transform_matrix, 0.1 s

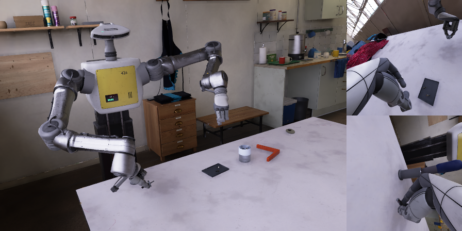R 588 -55 811, 3 61 -79, -100 4 0, 0, tips 17 43 133, 17 62 135, 7 49 68, -11 46 60. L 541 371 983, 0 0 -100, -87 50 0, 2, tips 17 -37 123, 19 -64 124, 6 -47 80, -11 -43 71. Base. Camera 1561 -385 1427, -86 42 -29, 46 88 -7
right matrix: -0.029 -0.999 0.029 0.588 -0.792 0.041 0.609 -0.055 -0.610 -0.005 -0.792 0.811; gripper: 0.000; thumb: 0.017 0.043 0.133; index: 0.017 0.062 0.135; middle: 0.007 0.049 0.068; ring: -0.011 0.046 0.060
left matrix: -0.496 -0.868 0.003 0.541 -0.868 0.496 -0.002 0.371 0.000 -0.004 -1.000 0.983; gripper: 0.002; thumb: 0.017 -0.037 0.123; index: 0.019 -0.064 0.124; middle: 0.006 -0.047 0.080; ring: -0.011 -0.043 0.071
base: 0.000 0.000 0.000

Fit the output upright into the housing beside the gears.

right matrix: -0.029 -0.999 0.028 0.588 -0.792 0.041 0.609 -0.056 -0.610 -0.005 -0.792 0.812; thumb: 0.019 0.055 0.129; index: 0.020 0.047 0.129; middle: 0.007 0.048 0.068
left matrix: -0.496 -0.868 0.003 0.541 -0.868 0.496 -0.001 0.371 -0.001 -0.003 -1.000 0.983; ring: -0.011 -0.044 0.070
